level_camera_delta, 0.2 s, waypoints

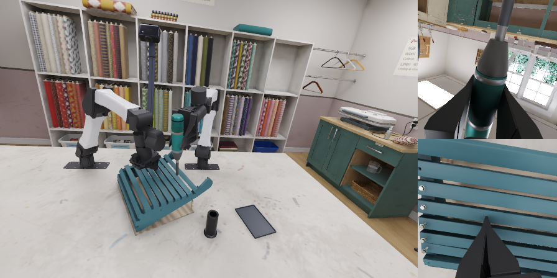R -185 450 718, 9 99 12, 81 0 -58, 0. L -80 259 562, -34 22 -91, 94 3 -35, 37. Camera 556, 4 37 93, 99 -11 0

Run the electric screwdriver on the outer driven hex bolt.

R500500501501500500500 L500499500498500500490
